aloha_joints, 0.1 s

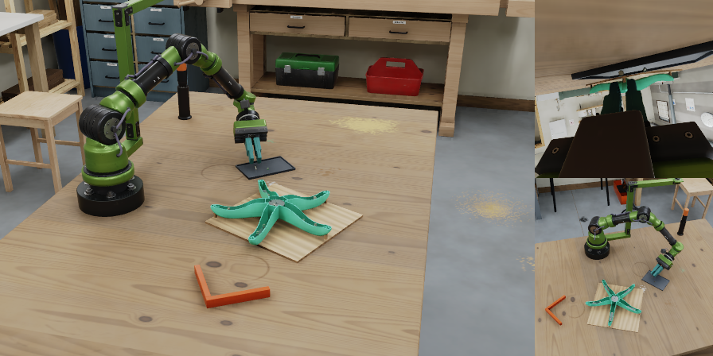R joints -63 59 0 77 -78 110 -68, 310 288 34, 37 -78 -50, 90 43 0, 11. Camera 788 -1380 809, -23 87 -44, 97 25 -1
[-1.101, 1.034, 0.007, 1.353, -1.369, 1.916, -1.186, 0.12]

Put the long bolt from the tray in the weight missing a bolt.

[-1.100, 1.045, 0.009, 1.350, -1.367, 1.908, -1.176, 0.12]
